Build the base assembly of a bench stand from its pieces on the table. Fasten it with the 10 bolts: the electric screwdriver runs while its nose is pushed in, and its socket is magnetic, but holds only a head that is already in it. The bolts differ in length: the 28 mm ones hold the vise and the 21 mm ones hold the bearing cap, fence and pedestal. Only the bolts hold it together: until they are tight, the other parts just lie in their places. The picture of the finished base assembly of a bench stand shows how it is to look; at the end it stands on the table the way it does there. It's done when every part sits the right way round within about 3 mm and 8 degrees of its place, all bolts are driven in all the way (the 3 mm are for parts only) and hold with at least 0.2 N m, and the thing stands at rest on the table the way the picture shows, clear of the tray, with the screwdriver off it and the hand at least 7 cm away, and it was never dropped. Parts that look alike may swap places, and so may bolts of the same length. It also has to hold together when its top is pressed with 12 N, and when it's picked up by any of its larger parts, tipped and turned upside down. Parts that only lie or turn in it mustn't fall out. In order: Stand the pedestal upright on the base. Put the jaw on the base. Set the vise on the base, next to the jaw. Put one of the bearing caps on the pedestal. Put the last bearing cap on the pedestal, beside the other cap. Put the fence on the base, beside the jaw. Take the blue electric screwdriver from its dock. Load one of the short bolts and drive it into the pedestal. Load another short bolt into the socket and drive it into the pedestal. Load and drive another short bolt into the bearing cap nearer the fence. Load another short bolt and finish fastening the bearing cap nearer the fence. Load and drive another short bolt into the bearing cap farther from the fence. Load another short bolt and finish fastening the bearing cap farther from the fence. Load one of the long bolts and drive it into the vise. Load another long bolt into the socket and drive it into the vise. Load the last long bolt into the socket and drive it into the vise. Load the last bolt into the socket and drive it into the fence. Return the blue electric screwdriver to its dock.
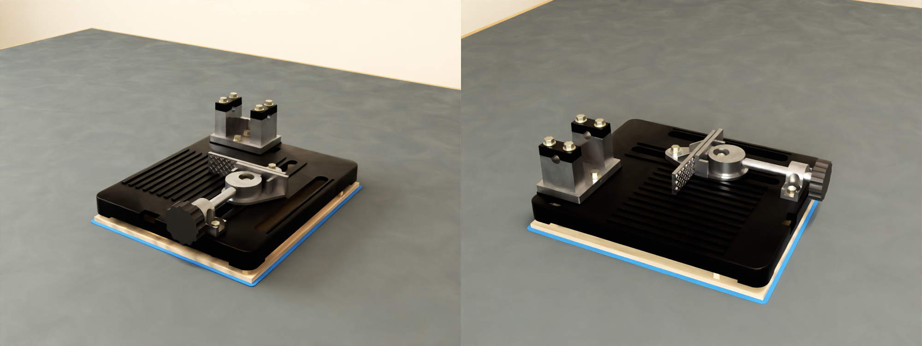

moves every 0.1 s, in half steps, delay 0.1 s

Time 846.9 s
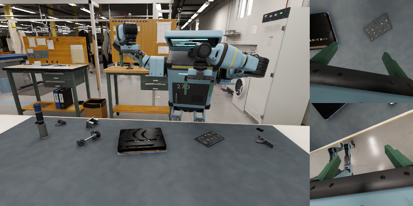C519 R464536520500600500402500521110e437503589 L556563458500600500598500479110e629528469

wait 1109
B500497501
B500493502
B501489503
B501485504
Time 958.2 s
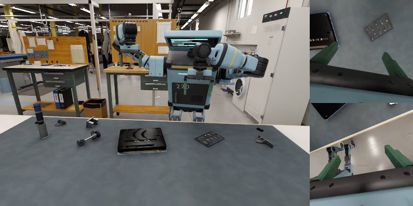C519 R463536520500600500402500521110e435503588 L555563458499600500598501480110e628528469

B502481505
B502478505
B502475506
B502472507
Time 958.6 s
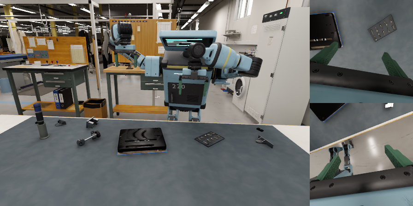C519 R455536519500600500402500519110e428503588 L548563459499600500598501481110e622528471

B502469508
B502467509
B503465509
B503463509
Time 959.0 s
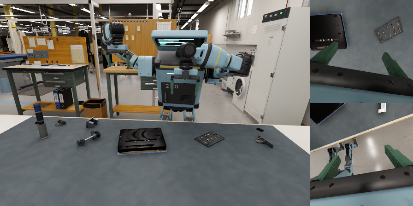C519 R443536518500600500401500517110e415503586 L537563460499600500599501484110e612528474

B503462510
B503462510
B503462510
B503462510
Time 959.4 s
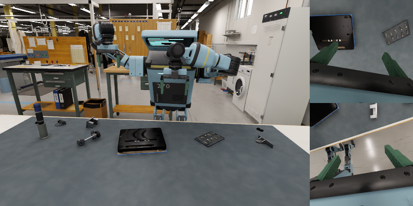C519 R428536516500600500401500514110e398503583 L524563461499600500599500486110e599528477

B503462510
B503462510
B502464509
B502466509
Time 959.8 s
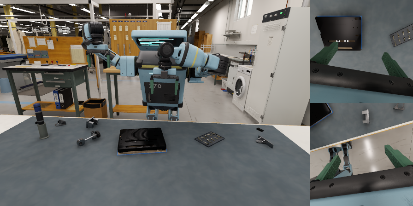C519 R414536514500600500401500511110e382503580 L512563462500600500599500489110e585528480

B502469508
B503471507
B502474506
B502477506
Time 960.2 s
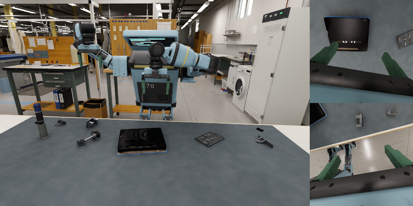C519 R403536512500600500400500509110e368503577 L501563462500600500600500492110e574528482

B501480506
B501484504
B501488503
B501492502
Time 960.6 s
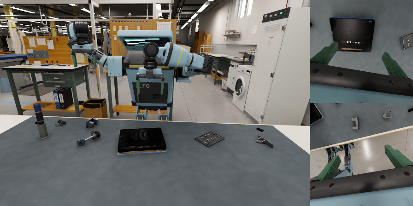C519 R395536511500600500400500507110e360503575 L495563462500600500600500493110e567528484

hold
hold
hold
hold
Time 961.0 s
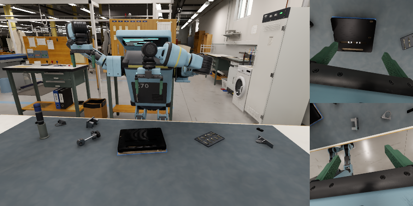C519 R395536511500600500400500507110e358503575 L494563462500600500600500493110e565528484

hold
hold
hold
hold
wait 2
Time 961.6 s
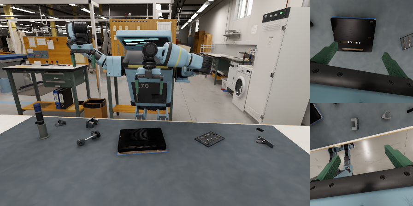C519 R394536511500600500400500507110e358503575 L494563462500600500600500493110e565528484

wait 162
R504500499499502498500
R506502500498506494500
R510502499499508490500
R515502500498512488500e498504507
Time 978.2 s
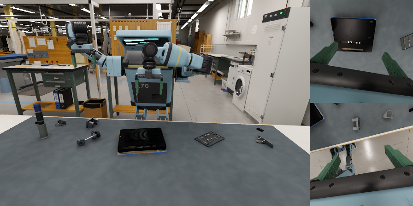C519 R396537511503600499401503510110e357504575 L494563462499600500600501493110e565528484

R518502498498514486500
R522502497496518482500e497506511
R524500497497520478500
R528498497498524475500e495510512
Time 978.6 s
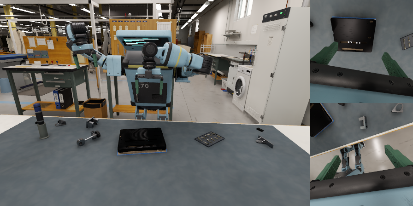C519 R400537510514599496403515521110e357505577 L494563462499600500600501493110e565528484

R532496496500526473500
R536494495500528468500e494514514
R538490494503532463500
R540484494504536461500e492518515
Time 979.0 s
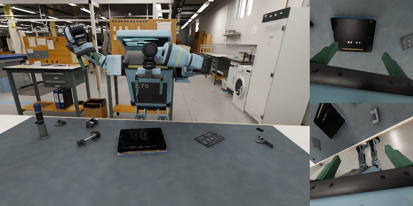C519 R407536509534594491415535540110e355508579 L494563462499600500600501493110e565528484

R541480491507536458500
R543474490511538455500e492520515
R543468489514540451500
R540460487519540448500e492524513
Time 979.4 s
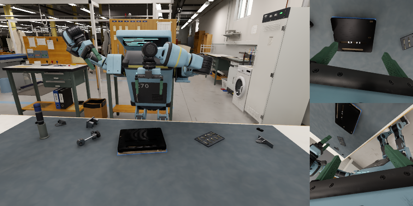C519 R416531507559579484445554563110e354512582 L494563462499600500600500493110e565528484

R537452486524540442500
R534446483527540439500e489528512
R529440480532540435500
R521436479538538433500
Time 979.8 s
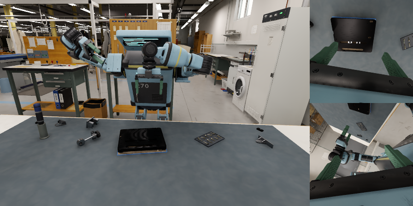C519 R424520504581552474492554584110e352517585 L494562462499600500600501493110e565528484

R514432477543534430500
R504430473548532426500
R495430470553528422500e490538501
R485432467557524421500e488540495
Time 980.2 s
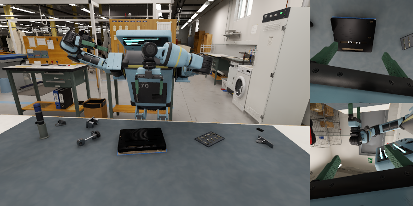C519 R426505498592515463535515592110e350523586 L494563462499600500600501493110e565528484

R476436464560520418500e490538495
R468442460564516417500e492534494
R463454455567510414500
R458464453569506413500e492530488
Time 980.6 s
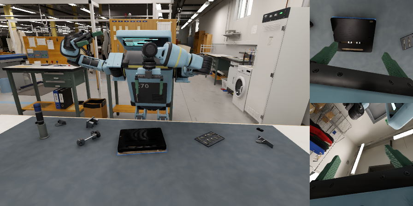C519 R420492490584480449536450578110e348531585 L494563462499600500600501493110e565528484

R456476449571502412500
R458490446573498412500e493530479
R456508443575496411500
R461518443575494411500
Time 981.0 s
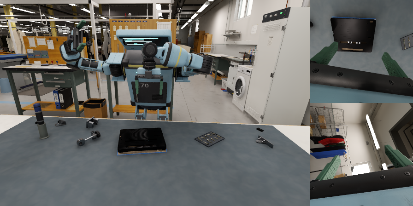C519 R411489479564463432487408537110e346537582 L494563462500600500600500493110e565527484

R467534441575492411500
R474546443575494413500
R481554447574494416500
R485564452573498418500
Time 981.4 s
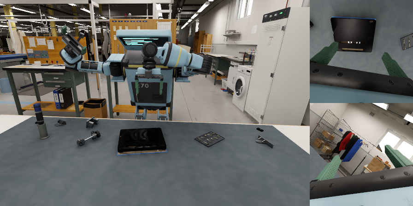C519 R404497467545471415429431486110e346541577 L494563462500600500600500493110e565527484

R489572459573500420500
R492574467572504422500
R496578474571508427500
R499578484570512431500
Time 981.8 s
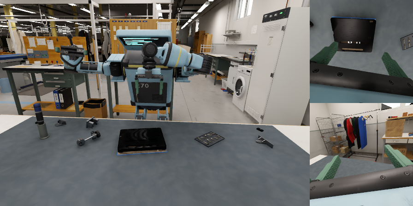C519 R402512459533497406406497467110e345543571 L494563462500600500600500493110e565527484

R499578492567516434500e501498477
R498574501565520439500
R500572506564522444500e502492479
R500570515563526448500 Le499510498
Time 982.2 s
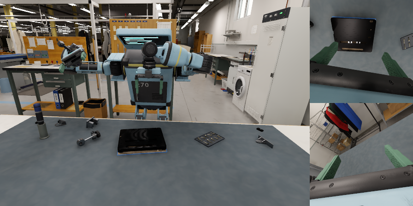C519 R402529457528529409416553491110e346543566 L494563462500600500600500493110e565526484

R500562521561528453500e503492478
R501560529558530458500 Le497508499
R500548534555532463500e503484484
R502550539555532468500 Le497508499
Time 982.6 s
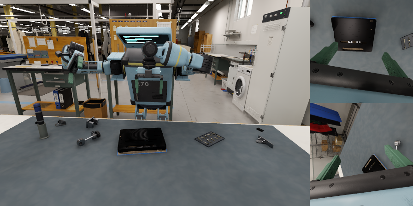C519 R402543463525559423441572536110e346543561 L494563462499600500600501493110e566527484

R498534540550534473500
R499542544550532478500
R498534545547532483500
R498522547544532486500
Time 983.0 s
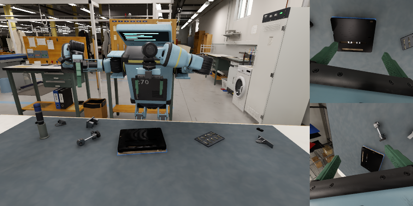C519 R402551472521579443468561573110e347540558 L494563462500600500600500493110e565528484

R498518547541532489500e503490484
R496514545537530492500
R496510545534528495500
R495508544533526498500e505490488
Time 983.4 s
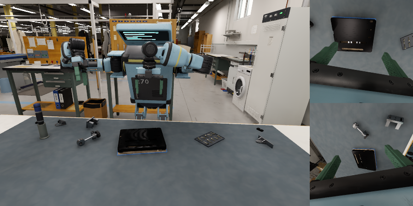C519 R401554482517592464492538592110e348538555 L494563462500600500600500493110e565527484

R494504540530524501500 Le498504501
R493502536528522502500
R494504533524520503500
R493496530520518504500e503490495
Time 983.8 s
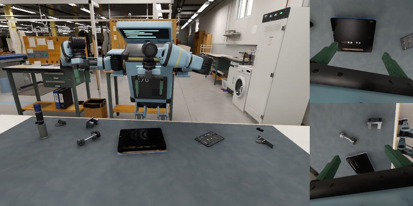C519 R400555490512598482509517598110e348536553 L494563462499600500600501493110e565528484

R495498529518516505500 Le500498500
R495498525516514503500e501490497
R494500521514510504500 Le499512496
R494490514509508503500e501484504
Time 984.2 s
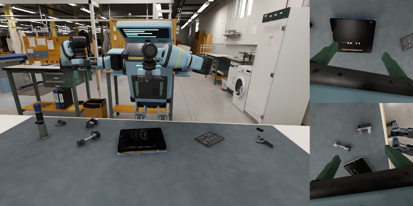C519 R399554496508599493520505598110e349536551 L494562462499600500600501493110e565528484

R498504513509506503500 Le499512496
R498494507503506501500e501488504
R499504504504504501500 Le499512496
R498494501e500488506
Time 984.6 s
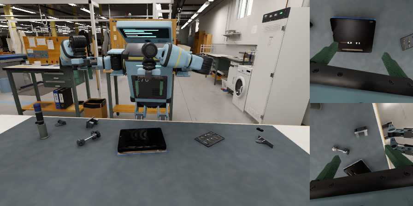C519 R398553498506600498525501597110e349536550 L494562462499600500600501493110e565528484

Le499512496
Re501488508
Le499514496
Re500488506
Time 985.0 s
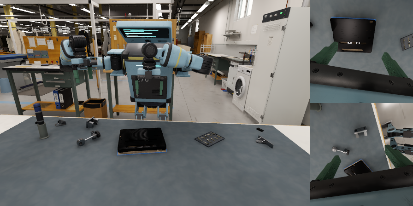C519 R398553499506600498525500597110e349535550 L494562462499600500600501493110e565527484

Le499514496
Re500490506
Le499512496
Re500488506
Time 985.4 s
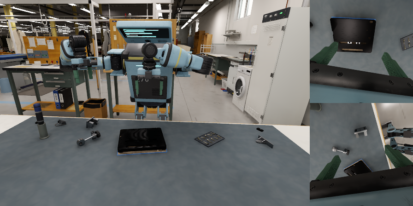C519 R398553499506600498525500597110e349535550 L494562462499600500600501493110e565528484

Le499514496
Re500488506
Le499514496
Re500488506
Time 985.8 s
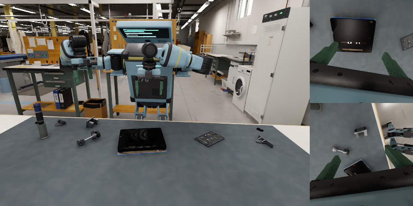C519 R398553498506600498525500597110e349535550 L494562462499600500600501493110e565528484

Le499514496
Re500490506
Le499512496
Re500488506
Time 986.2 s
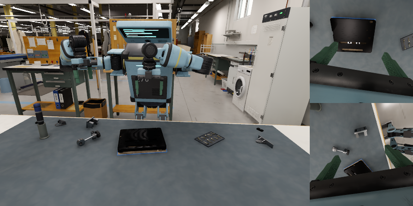C519 R398553498506600498525500597110e349535550 L494562462499600500600501493110e565528484

Le499514496
Re500488506
Le499514496
Re500490506
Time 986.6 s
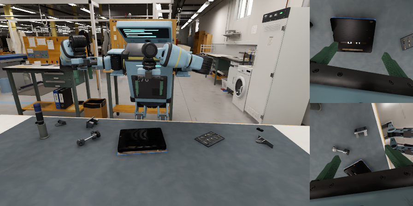C519 R398553498506600498525500597110e349535550 L494562462499600500600501493110e565528484

Le499514496
Re500488506
Le499514496
Re500488506
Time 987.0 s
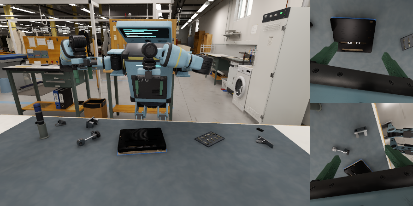C519 R398553498506600498525500597110e349535550 L494562462499600500600501493110e565528484

Le499512496
Re500490506
Le499514496
Re500488506
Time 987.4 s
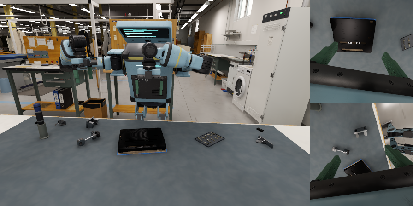C519 R398553498506600498525500597110e349535550 L494562462499600500600501493110e565527484

hold
hold
hold
hold
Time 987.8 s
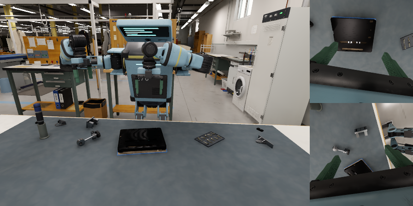C519 R398554499506600498525500597110e349534551 L494563462500600500600500493110e566526484

hold
hold
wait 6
R499510496
R499526490
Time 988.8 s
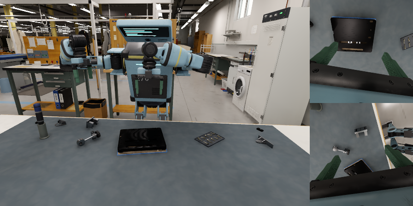C519 R398554499506600498525500597110e349534551 L494563462500600500600500493110e566526484

R498550488
R498572488500498500478
R498590494
R497598499498500501500
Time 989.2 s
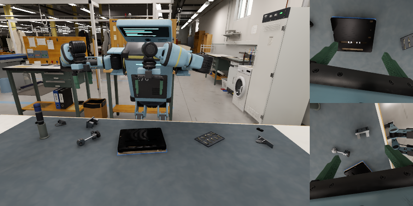C519 R398564496506600499525500597105e349537553 L494563462499600500600501493110e566526484

R499600503
R500598506
R502600506
R502600506
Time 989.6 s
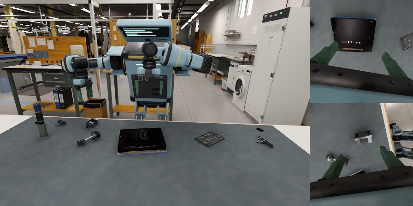C519 R397586497506600498525500597088e348541558 L494563462499600500600501493110e566526484

R504598505
R504592505
R503574503
R501552502
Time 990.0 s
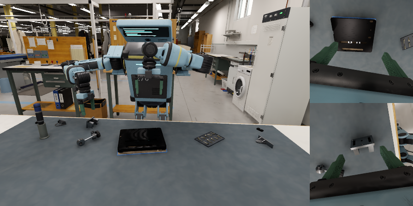C519 R398607498506600498525500597088e348545559 L494563462499600500600501493110e566526484

R500530500e500500500
hold
R500500500
hold
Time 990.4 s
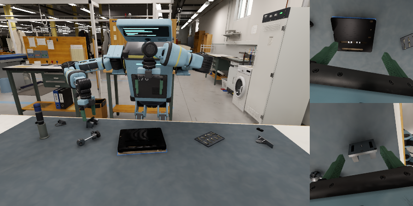C519 R398614498506600498525501597088e348546559 L494562462499600500600501493110e566526484

hold
hold
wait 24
R500508500
R500524500
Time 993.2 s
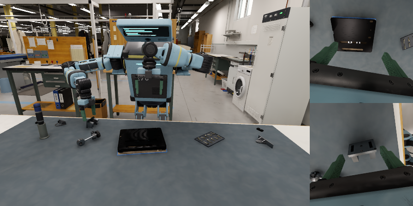C519 R398614498506600498525501597088e348546559 L494563462500600500600500493110e566526484

R501538502
R501544502
R500540500
R500526500
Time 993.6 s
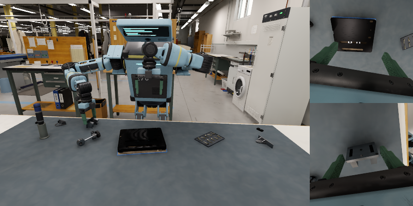C519 R398621498506600498525500597088e349549559 L494563462500600500600500493110e566526484

R500512500500500500460
R500504500500500500460
R500500500500500500460
R500500500500500500460
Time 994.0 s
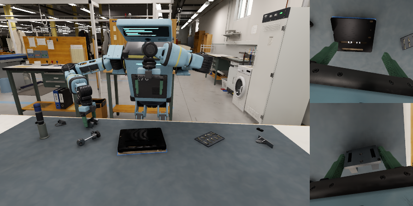C519 R398625498506600498525500597076e349550558 L494563462500600500600500493110e566526484

R500500500500500500490
R500500500500500500490
R500492500500500500490
R500476500
R499460498
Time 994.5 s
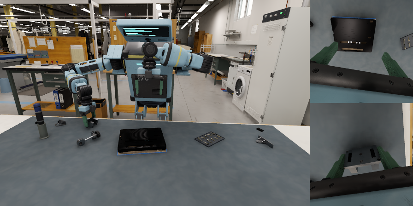C519 R398624498506600498525500597076e349550558 L494563462500600500600500493110e566526484

R500456500
R500466500
R500484500
hold
